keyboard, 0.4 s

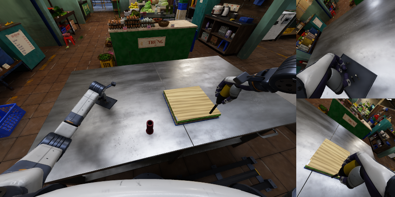R 332 327 300, 0 100 0, -1 0 100, 27, tips 15 24 124, 24 66 125, 5 66 125, -10 43 56, -22 42 51. L -337 588 501, 5 100 -6, 64 -8 -76, 3, tips 17 -34 107, 19 -60 108, 6 -43 74, -10 -40 66, -21 -39 59. Base. Head 0 48. Camera 597, 0 74 67, 100 0 0

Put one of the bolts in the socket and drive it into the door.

R> x15 L> f2
